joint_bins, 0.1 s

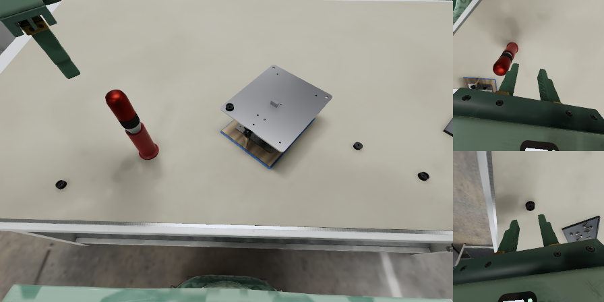R joints 125 111 -117 125 -152 102 -130, 352 -555 55, 15 -32 -94, 90 43 -1, 35. L joints 116 55 -78 110 155 -137 -120, 482 264 237, 0 0 -100, 76 65 0, 36. Torso joints 194. Base. Camera 200 2 449, 51 1 -86, 3 -100 0

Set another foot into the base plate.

128 126 124 126 128 123 132 82 128 128 128 128 128 128 128 83 128 128 128 128
